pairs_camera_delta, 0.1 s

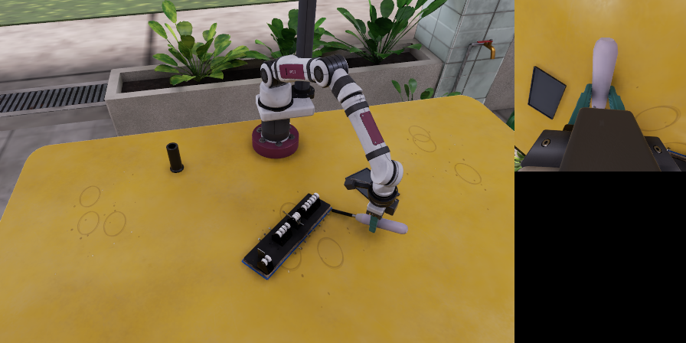R 330 143 1036, 15 58 80, -55 72 -42, 30. Camera 860, -2 -73 -68

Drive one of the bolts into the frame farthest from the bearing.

position x=-1 y=-1 z=+1 rotation rx=+0.1 ry=-0.1 rz=+0.0 grip=-30
